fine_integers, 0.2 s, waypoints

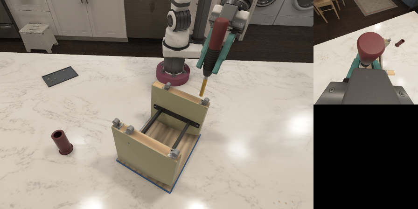R 401 36 341, 58 -35 -74, -52 -86 0, 30. Camera 796 -96 610, -69 2 -72, -1 100 4
40145,3640,34122,26599,-7419,10313,2978

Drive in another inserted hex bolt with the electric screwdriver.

38686,4482,32557,26560,-7565,10140,21
